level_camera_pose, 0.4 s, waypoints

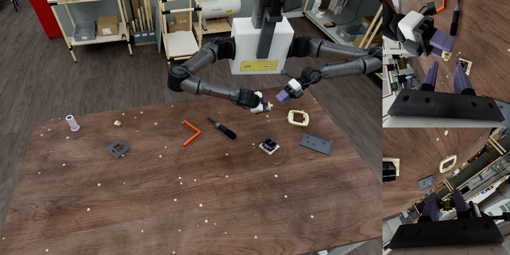R 360 871 898, 74 61 28, 2 -44 90, 32. L 425 827 903, -74 62 -28, 51 78 36, 35. Base. Camera 1824, -2 75 66, 100 2 0
R590718475574561528502456590032 L606707476426562472551578536035 B500500500

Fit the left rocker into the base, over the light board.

R591718474574561528503456590000 L596716472426561472551578537035
